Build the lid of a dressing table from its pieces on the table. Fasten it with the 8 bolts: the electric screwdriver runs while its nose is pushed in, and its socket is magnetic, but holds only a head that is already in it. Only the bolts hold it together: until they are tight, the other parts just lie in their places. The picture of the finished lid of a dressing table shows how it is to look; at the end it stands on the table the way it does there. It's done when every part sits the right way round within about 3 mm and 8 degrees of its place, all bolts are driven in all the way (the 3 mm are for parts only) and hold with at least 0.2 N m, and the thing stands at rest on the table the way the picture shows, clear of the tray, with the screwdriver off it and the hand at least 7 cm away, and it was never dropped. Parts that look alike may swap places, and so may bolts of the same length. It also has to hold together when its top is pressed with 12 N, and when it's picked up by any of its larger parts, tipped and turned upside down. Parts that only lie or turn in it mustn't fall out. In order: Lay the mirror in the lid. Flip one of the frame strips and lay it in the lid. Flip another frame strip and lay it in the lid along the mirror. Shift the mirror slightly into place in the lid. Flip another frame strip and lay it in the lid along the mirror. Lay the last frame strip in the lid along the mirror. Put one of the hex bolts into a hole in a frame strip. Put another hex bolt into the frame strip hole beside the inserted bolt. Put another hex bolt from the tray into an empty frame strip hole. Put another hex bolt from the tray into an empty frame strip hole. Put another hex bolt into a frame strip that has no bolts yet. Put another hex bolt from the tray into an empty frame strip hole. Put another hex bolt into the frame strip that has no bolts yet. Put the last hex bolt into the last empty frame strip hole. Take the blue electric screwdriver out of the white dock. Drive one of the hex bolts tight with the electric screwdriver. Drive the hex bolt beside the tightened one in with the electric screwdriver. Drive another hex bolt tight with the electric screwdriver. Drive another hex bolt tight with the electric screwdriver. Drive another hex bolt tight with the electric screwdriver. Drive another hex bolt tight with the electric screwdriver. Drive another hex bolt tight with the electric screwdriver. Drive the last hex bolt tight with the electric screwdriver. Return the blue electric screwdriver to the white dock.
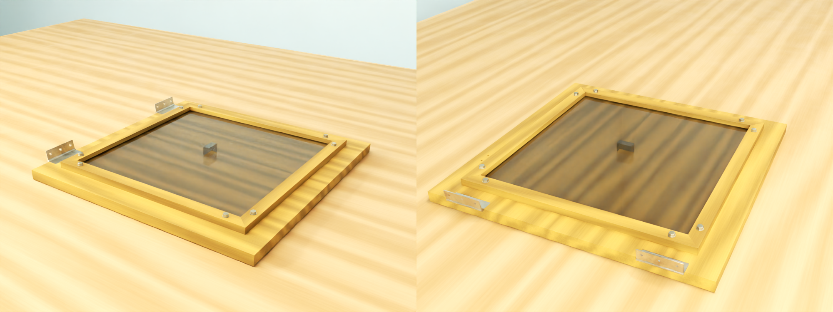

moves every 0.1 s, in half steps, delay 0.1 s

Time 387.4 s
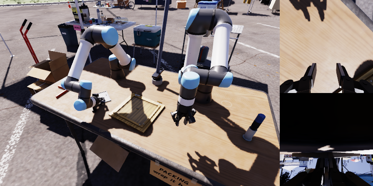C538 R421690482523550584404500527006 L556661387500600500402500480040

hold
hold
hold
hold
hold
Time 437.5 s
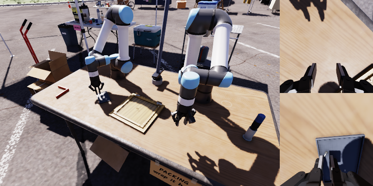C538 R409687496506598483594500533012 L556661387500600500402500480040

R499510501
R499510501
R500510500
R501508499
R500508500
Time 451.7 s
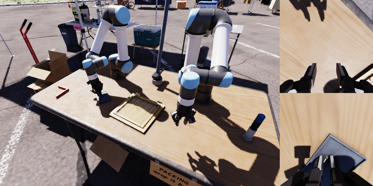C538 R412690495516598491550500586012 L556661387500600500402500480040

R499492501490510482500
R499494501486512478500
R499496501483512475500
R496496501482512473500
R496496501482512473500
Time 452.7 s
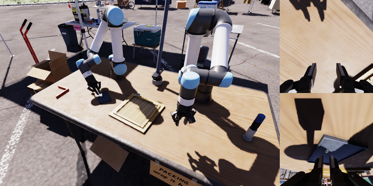C538 R410687496548576456568500574012 L556661387500600500402500480040

R499498501478514479500
R500498500481510482500
R500498500485508486500
R500498500488506489500
R500500500491504492500
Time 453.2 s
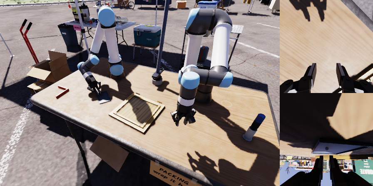C538 R410686497554556438575500566012 L556661387500600500402500480040

R500502500495502494500
R501502501496502496500
hold
R500502500
hold
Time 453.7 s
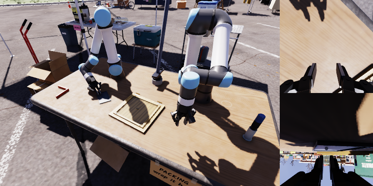C538 R410687497555550433577500564012 L556661387500600500402500480040

hold
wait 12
R500502500
R500508500
R503510500
R503510500
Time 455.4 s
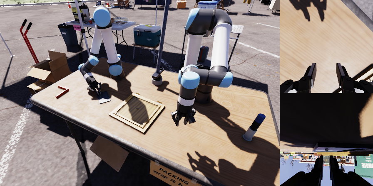C538 R410687497555550433577500564012 L556661387500600500402500480040

R500510500
R500508500
R500506500
R500506500
R500506500
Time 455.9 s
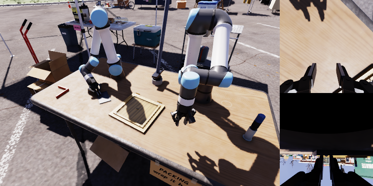C538 R410690497555550433577500564012 L556661387500600500402500480040

R500504500
hold
R500504500500498500494
hold
hold
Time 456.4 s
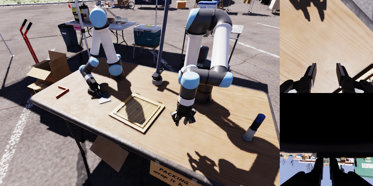C538 R410690497556550433577500564006 L556661387500600500402500480040

hold
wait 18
R503496500
R503480500
R505462493505498503500
R511448482512494511500
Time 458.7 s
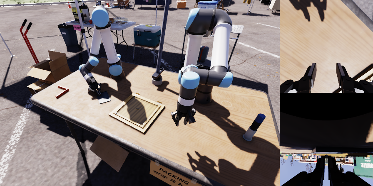C538 R411688496556550434576500564006 L556661387500600500402500480040

R525448465520486520500
R541460444530480527500
R553472431535476536500
R555482429535474539500
R555486429532476541500
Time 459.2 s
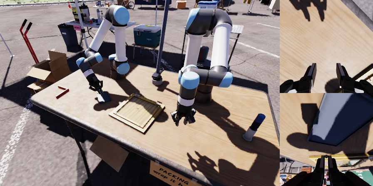C538 R421677483549577460564499577006 L556661387500600500402500480040

R556488431529476544500
R556488434526476544500
R555490435524474545500
R556492437523474547500
R560494438521476548500
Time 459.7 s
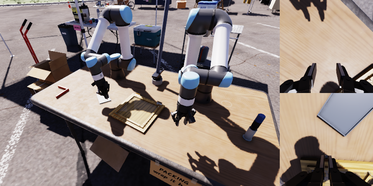C538 R437674464517598493544499590006 L556661387500600500402500480040

R562496437517476549500
R565498431516474550500
R560506435514476546500
R547520450509482535500
R530532470504488523500
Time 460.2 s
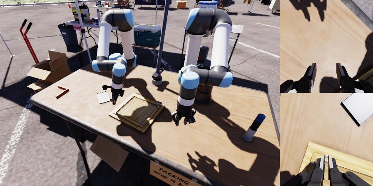C538 R454674447473596508524499597006 L556661387500600500402500480040

R515534487501494513500
R504530496500498506500 L500500500
R499522499
R499516501
R499510501 L500500500
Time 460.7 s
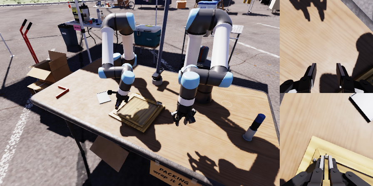C538 R457681444464593508520499598006 L556661387500600500402500480040

R500504500
R500502500
hold
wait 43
R500502500
R499504499
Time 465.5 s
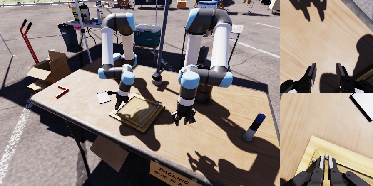C538 R457682444464593508520500598006 L556661387500600500402500480040

R500506497
R501506499
R500506500
R500506500
R500504500
